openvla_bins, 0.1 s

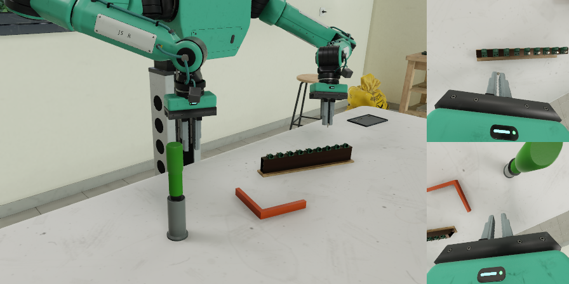R -53 6 886, -1 93 36, -94 12 -32, 15. L 368 -66 1222, -3 100 1, -99 -3 -14, 6. Base. Camera 500, 0 -93 -36

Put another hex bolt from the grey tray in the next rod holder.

128 128 128 128 128 128 36 118 137 117 116 118 121 0 128 128 128
